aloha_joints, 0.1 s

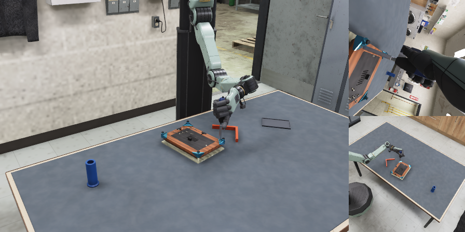R joints -16 37 74 -69 -74 -13, 791 -38 186, 2 -95 -31, 100 1 4, 0, tips 80 115 94, 28 46 99, 7 41 86, -15 40 76. Torso joints 537. Base. Camera 2132 -265 836, -90 5 -44, 5 100 1
[-0.287, 0.641, 1.285, -1.204, -1.287, -0.229, 0.00, 0.080, 0.115, 0.094, 0.028, 0.046, 0.099, 0.007, 0.041, 0.086, -0.015, 0.040, 0.076, 0.537, 0.000, 0.000, 0.000]

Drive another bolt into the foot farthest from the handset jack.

[-0.286, 0.639, 1.285, -1.200, -1.288, -0.225, 0.00, 0.079, 0.115, 0.096, 0.029, 0.047, 0.089, 0.007, 0.045, 0.078, -0.015, 0.043, 0.070, 0.537, 0.000, 0.000, 0.000]
